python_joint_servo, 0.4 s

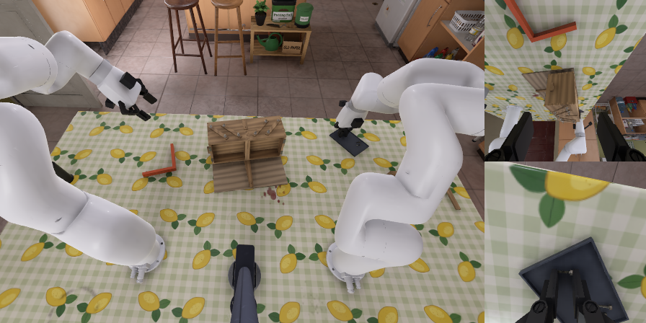R joints -8 31 -2 110 2 39 -20, 600 -425 30, 0 0 -100, 16 -99 0, 17. L joints 20 -4 -40 120 31 78 61, 479 353 256, 0 -57 -82, 100 0 0, 75. Camera -89 3 796, 55 2 -83, 4 -100 0
right.servo_j([-0.145, 0.538, -0.032, 1.918, 0.028, 0.687, -0.356])
right.gripper.move(0.017)
left.servo_j([0.357, -0.073, -0.693, 2.090, 0.540, 1.362, 1.058])
left.gripper.move(0.075)

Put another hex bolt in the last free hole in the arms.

right.servo_j([-0.144, 0.545, -0.032, 1.915, 0.027, 0.683, -0.355])
right.gripper.move(0.032)
